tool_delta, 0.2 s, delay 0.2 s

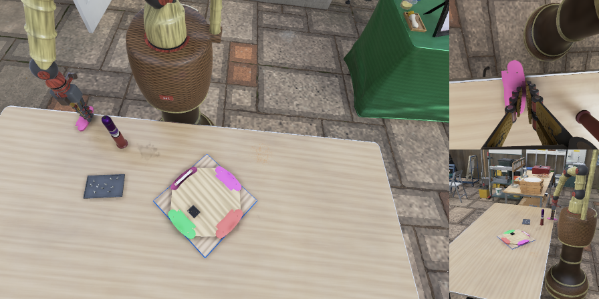R -558 932 613, 10 99 -4, 99 -11 -7, 9. Base. Camera 959, 7 89 45, 100 -8 0

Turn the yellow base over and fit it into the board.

R497506472500500498498
